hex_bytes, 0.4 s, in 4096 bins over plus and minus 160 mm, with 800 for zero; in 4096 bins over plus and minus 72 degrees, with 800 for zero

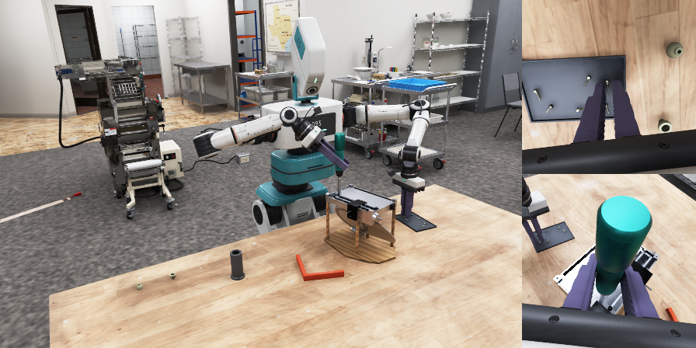R 269 466 1346, 73 64 -24, -31 -1 -95, 30. L 560 751 1516, 0 100 0, -42 0 91, 11. Base. Camera 768, -2 34 94, 100 5 0

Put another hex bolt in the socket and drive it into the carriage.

800800800800800800FFF7EB80381A803803802FFF800800800
